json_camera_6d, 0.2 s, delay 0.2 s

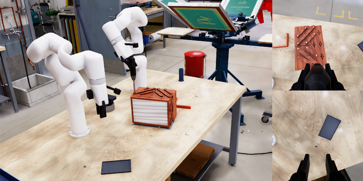R -168 100 1378, 6 92 39, 43 33 -84, 34. L -25 -156 1706, 53 85 8, -46 37 -81, 32. Camera 907, -7 -92 -39
{"right": {"position": [-0.168, 0.100, 1.378], "rotation": [0.899, -0.223, 0.377, 0.433, 0.326, -0.840], "gripper": 0.034}, "left": {"position": [-0.025, -0.156, 1.706], "rotation": [0.715, -0.389, -0.581, -0.459, 0.366, -0.809], "gripper": 0.032}}

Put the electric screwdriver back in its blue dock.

{"right": {"position": [-0.168, 0.100, 1.378], "rotation": [0.899, -0.223, 0.377, 0.433, 0.326, -0.840], "gripper": 0.034}, "left": {"position": [-0.026, -0.160, 1.703], "rotation": [0.717, -0.382, -0.584, -0.458, 0.374, -0.807], "gripper": 0.000}}
